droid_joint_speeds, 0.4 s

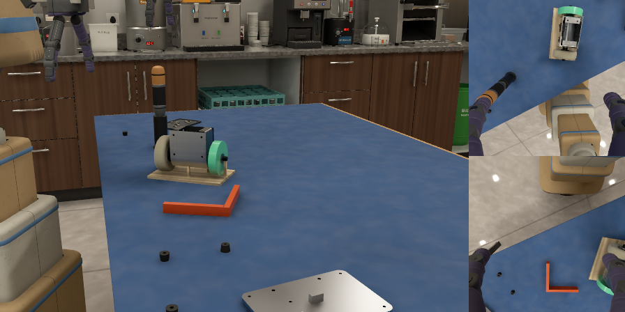R joints 121 21 -109 107 -74 25 85, 368 -179 1038, 0 0 -100, 0 100 0, 126, tips 0 -74 146, 0 74 147. L joints 136 2 -130 79 -63 51 -107, 435 141 1121, 0 0 -100, 0 -100 0, 126, tips 0 75 146, 0 -74 147. Torso joints 529. Base. Camera 850 -1054 1139, -19 94 -27, 98 19 0

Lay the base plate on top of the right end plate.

[0.00, 0.00, 0.00, 0.00, 0.00, 0.00, 0.00, 0.00, 0.000, 0.000, 0.000, 0.000, 0.000, 0.000, 0.00, 0.00, 0.00, 0.01, 0.00, 0.00, 0.00, 0.00, 0.000, 0.000, 0.000, 0.000, 0.000, 0.000, 0.000, 0.152, -0.257, 0.273]
